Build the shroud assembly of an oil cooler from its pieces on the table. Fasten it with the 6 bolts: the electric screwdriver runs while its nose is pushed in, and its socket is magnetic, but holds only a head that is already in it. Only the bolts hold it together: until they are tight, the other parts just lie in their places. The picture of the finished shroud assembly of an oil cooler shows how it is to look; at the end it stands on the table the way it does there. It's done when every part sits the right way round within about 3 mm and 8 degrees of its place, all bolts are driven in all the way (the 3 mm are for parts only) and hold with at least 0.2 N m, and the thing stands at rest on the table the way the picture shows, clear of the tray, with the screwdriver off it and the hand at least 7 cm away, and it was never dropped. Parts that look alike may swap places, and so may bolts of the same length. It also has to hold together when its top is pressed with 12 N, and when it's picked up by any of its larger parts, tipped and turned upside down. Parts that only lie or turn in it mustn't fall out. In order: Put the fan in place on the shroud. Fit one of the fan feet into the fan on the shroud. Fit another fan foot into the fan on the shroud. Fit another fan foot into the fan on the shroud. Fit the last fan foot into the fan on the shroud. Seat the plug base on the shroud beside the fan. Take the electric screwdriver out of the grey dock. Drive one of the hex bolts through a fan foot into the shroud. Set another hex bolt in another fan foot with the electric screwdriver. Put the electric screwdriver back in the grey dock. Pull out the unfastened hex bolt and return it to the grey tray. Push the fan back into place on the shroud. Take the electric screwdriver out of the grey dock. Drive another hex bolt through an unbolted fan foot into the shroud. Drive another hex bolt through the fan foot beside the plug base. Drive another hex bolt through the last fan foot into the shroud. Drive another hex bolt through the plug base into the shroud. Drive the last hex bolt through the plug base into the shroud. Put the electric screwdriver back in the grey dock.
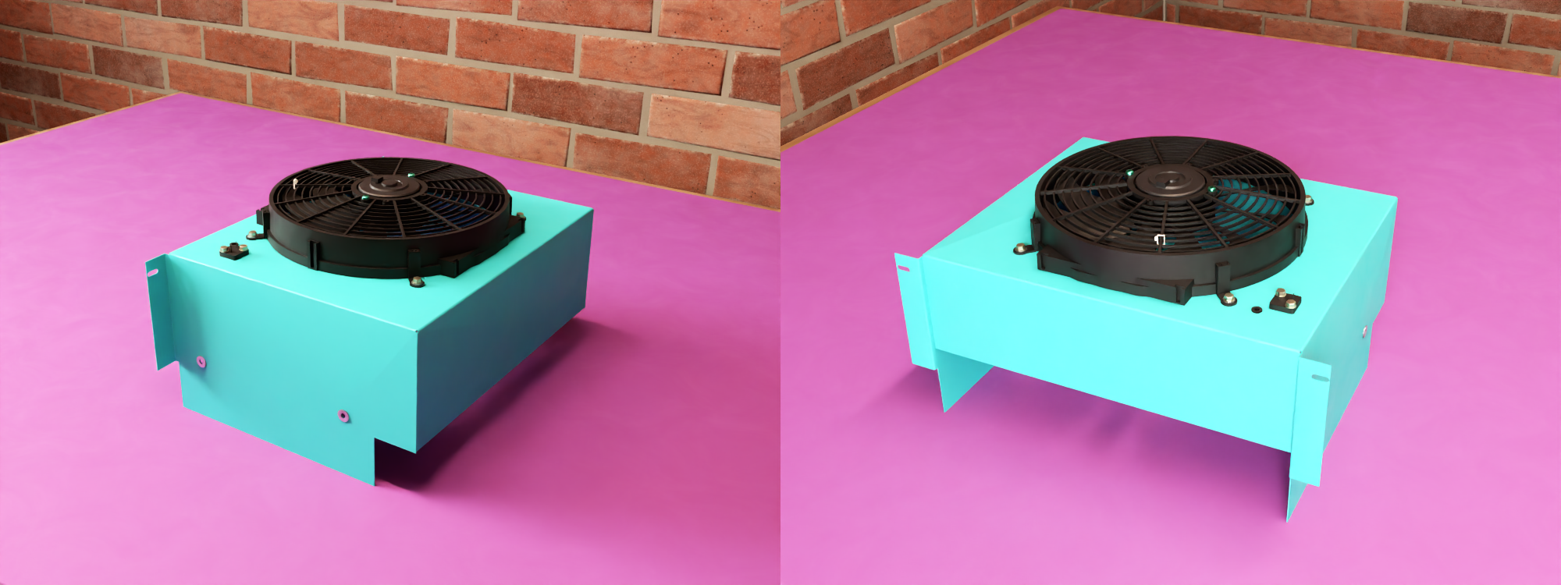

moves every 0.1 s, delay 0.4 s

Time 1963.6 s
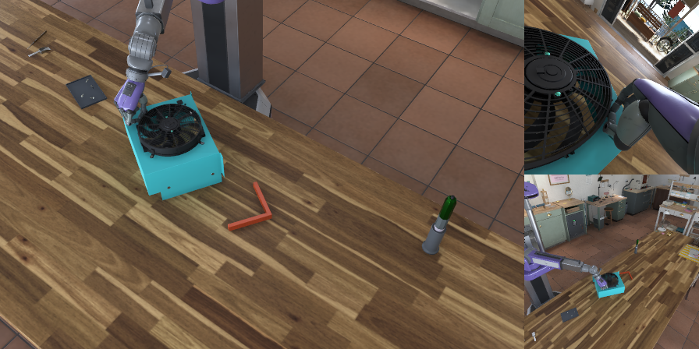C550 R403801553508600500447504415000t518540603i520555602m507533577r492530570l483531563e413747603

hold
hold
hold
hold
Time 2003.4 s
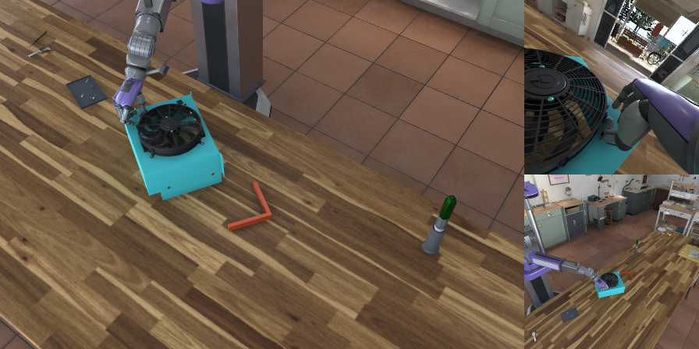C550 R401800550511597476447485417007t517529605i518566605m507536587r492531578l482532571e411753612

hold
R499497500t500504497
hold
hold
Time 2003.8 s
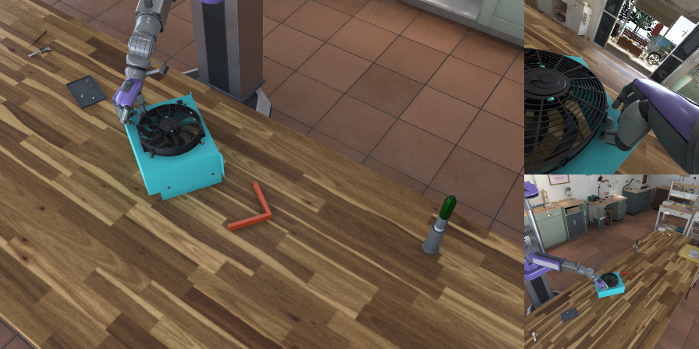C550 R401800550511597476447485417007t517529604i518566605m507536587r492531578l482532571e411753612

hold
hold
Rt500505497
hold
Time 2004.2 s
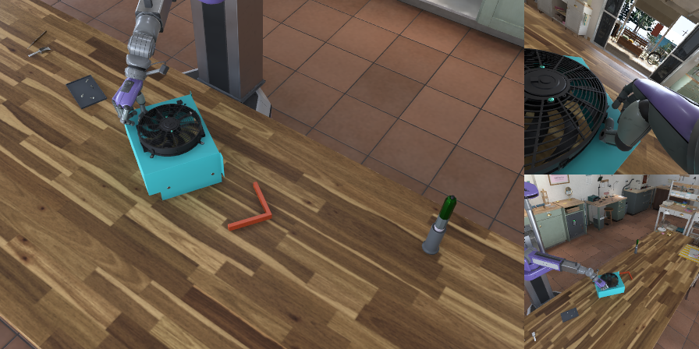C550 R401800550511597476447485417007t517529605i518566605m507536587r492531578l482532571e411753611

hold
Rt500505496
hold
hold
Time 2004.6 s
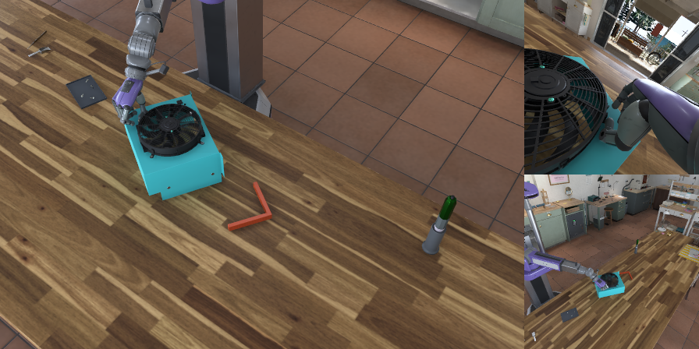C550 R401800550511597476447485417007t518529605i518566605m507536587r492531578l482532571e411753611

Rt500505496
hold
hold
hold
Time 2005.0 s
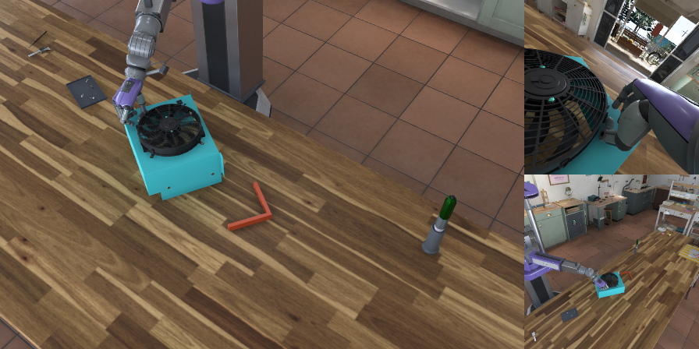C550 R401800550511597476447485417006t518530604i518566605m507536587r492531578l482532571e411753611

hold
hold
hold
hold
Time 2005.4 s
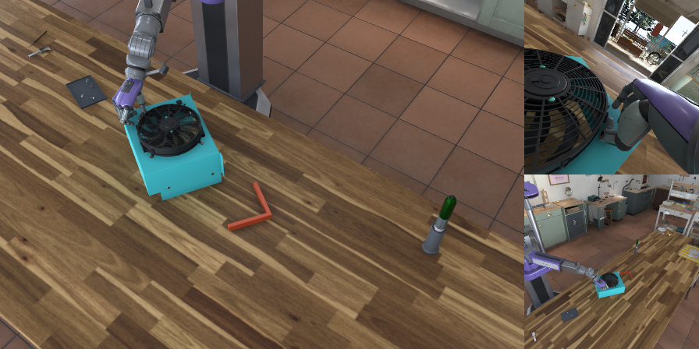C550 R401800550511597476447485417006t518530604i518566605m507536587r492531578l482532571e411753611

Rt499505496
hold
hold
hold
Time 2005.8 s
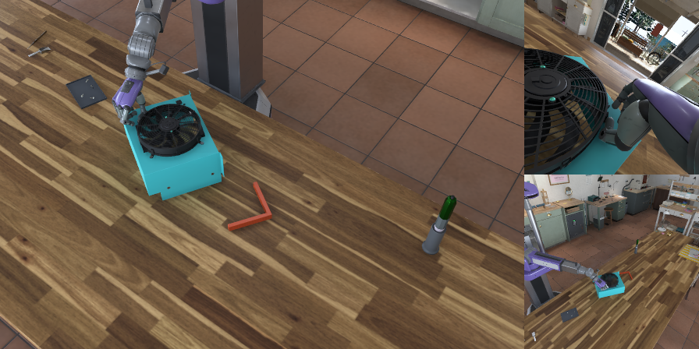C550 R401800550511597476447485417006t518530604i518566605m507536587r492531578l482532571e411753611

hold
hold
Rt500504497
hold
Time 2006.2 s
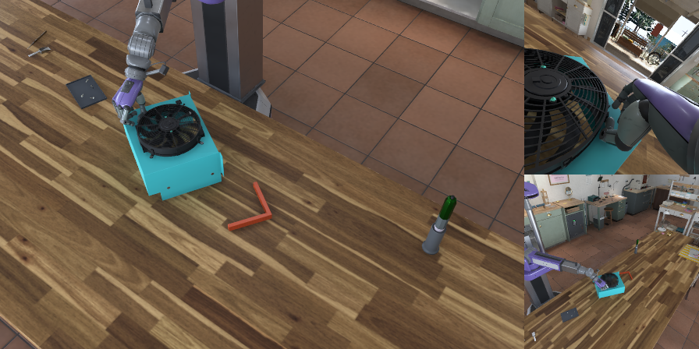C550 R401800550511597476447485417006t517530604i518566605m507536587r492531578l482532571e411753611

hold
R500497502
hold
hold
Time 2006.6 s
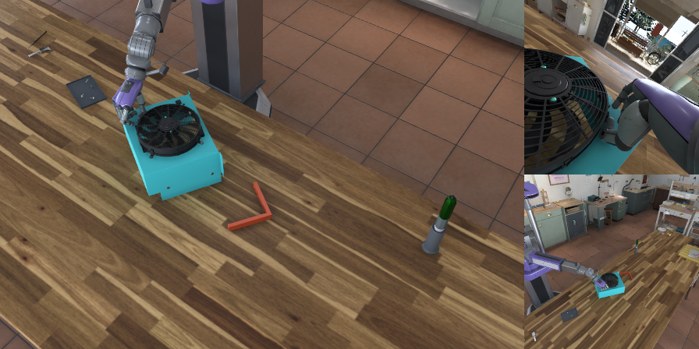C550 R401800550511597476447485417006t517530604i518566605m507536587r492531578l482532571e411753611

hold
Rt500499501
Rt500497503
Rt500496503
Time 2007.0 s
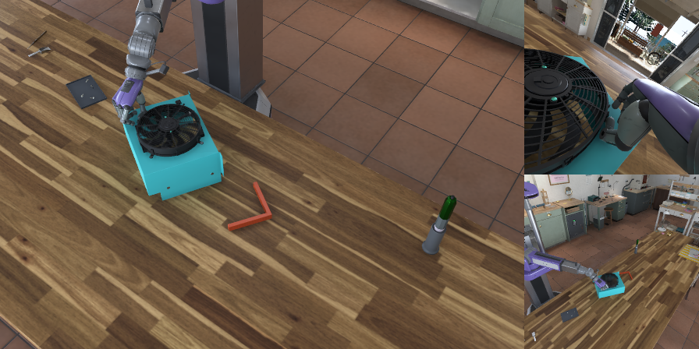C550 R401799550511597476447485417003t517533602i518566605m507536587r492531578l482532571e411752612

hold
R500499501
hold
hold
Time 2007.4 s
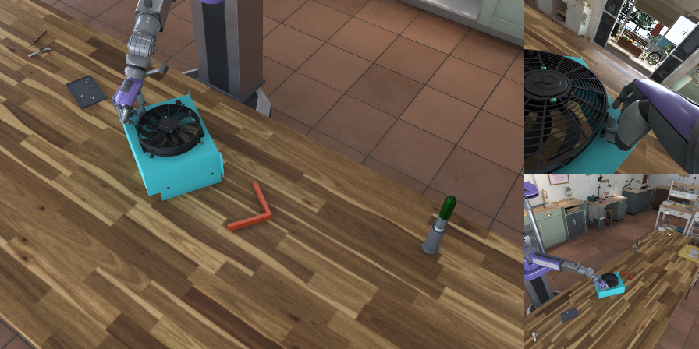C550 R401799550511597476447485417004t517532603i518566605m507536587r492531578l482532571e411752611

hold
hold
hold
hold
hold
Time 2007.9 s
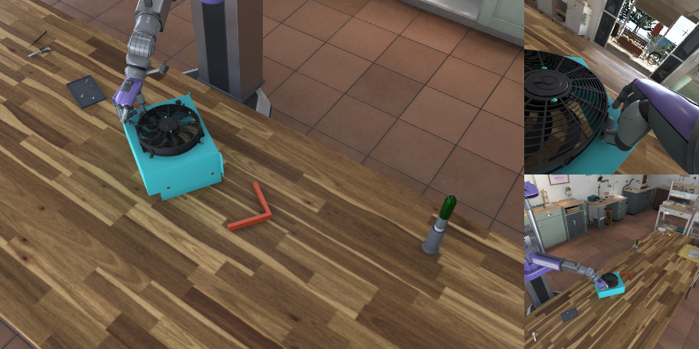C550 R401799550511597476447486417006t517530604i518566605m507536587r492531578l482532571e411752611

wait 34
R500499502
R500499503
R501499503
R501498503
hold
hold
hold
hold
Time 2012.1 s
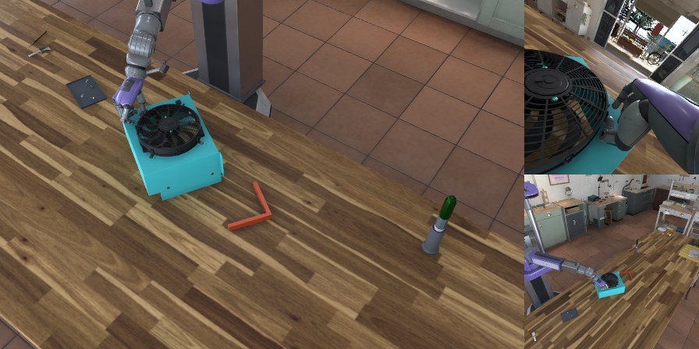C550 R402799551511597476447485417006t517530604i518566605m507536587r492531578l482532571e411752612

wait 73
R500499501498499499500
R499498501493498498500
R498498502489498497500
R498497503486497496500
R498497502486497497500
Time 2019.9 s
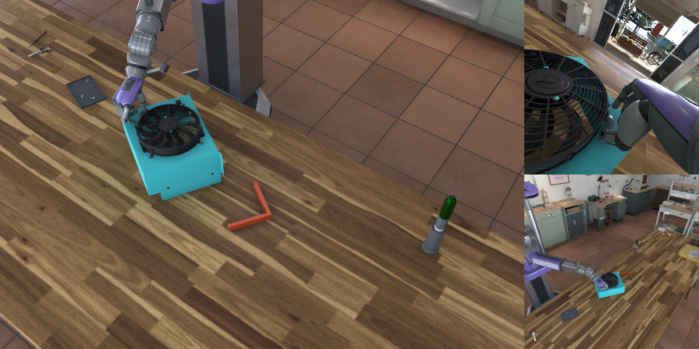C550 R402799551511596476447485416006t517530604i518566605m507536587r492531578l482532571e411752613

R498498501490498498500
R499500501494499499500
R499501501
R499501501
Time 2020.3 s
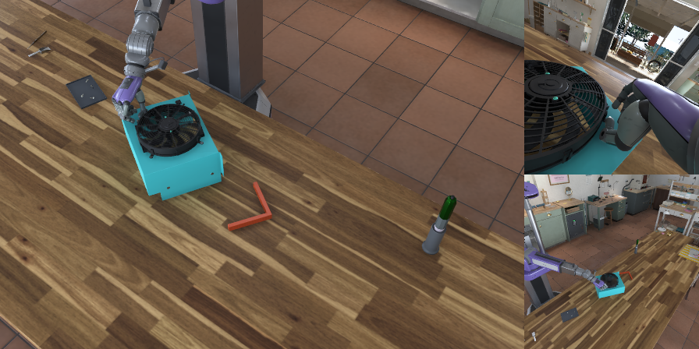C550 R401798550516590460450472418006t517530604i518566605m507536587r492531578l482532571e408757619

hold
R500500501
hold
hold
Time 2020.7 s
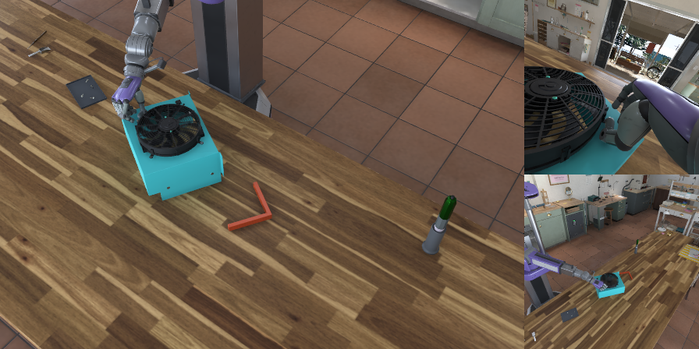C550 R401799550518588455450469419006t517530604i518566605m507536587r492531578l482532571e407760621

hold
hold
hold
hold
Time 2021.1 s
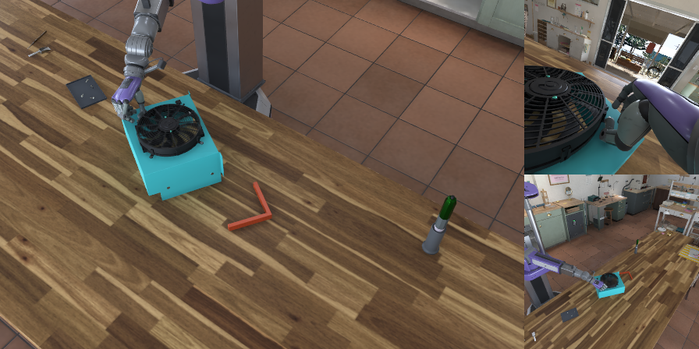C550 R401799550518588455450469419006t517530604i518566605m507536587r492531578l482532571e407760621

hold
hold
hold
hold
